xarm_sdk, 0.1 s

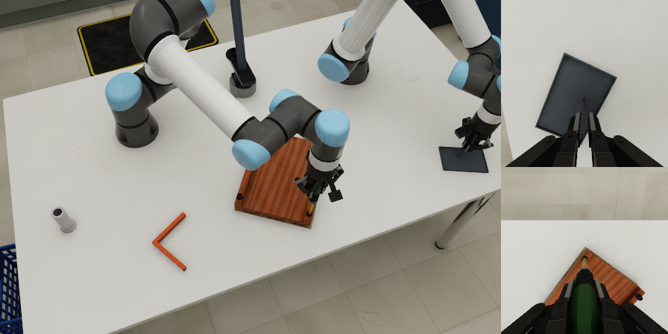R 596 -4 198, -2 0 -100, 0 -100 0, 28. L 552 595 58, 0 -1 -100, -100 0 0, 10. Camera 1102 -385 1228, -52 19 -83, 35 94 0
right.set_servo_cartesian([595.7, -3.7, 197.6, 179.9, 1.1, 0.0])
right.set_gripper_position(277)
left.set_servo_cartesian([552.3, 594.8, 58.4, -179.7, -0.7, -90.2])
left.set_gripper_position(99)

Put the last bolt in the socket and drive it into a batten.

right.set_servo_cartesian([595.6, -3.6, 191.6, 180.0, 1.0, 0.0])
right.set_gripper_position(0)
left.set_servo_cartesian([552.1, 591.6, 40.4, -179.6, -0.5, -90.2])
left.set_gripper_position(86)
